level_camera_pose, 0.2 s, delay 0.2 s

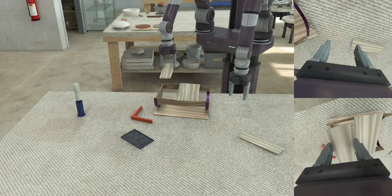R 103 589 1534, 6 100 -2, 98 -6 -19, 61. L 438 659 1250, 0 100 0, 72 0 -69, 68. Base. Camera 841, -2 46 89, 100 4 0
R526647634506600498598494481061 L610665563500600500572500431068 B500500500

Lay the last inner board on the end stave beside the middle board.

R526647634506600498598494481051 L609665563500600500572500431068 B485539478
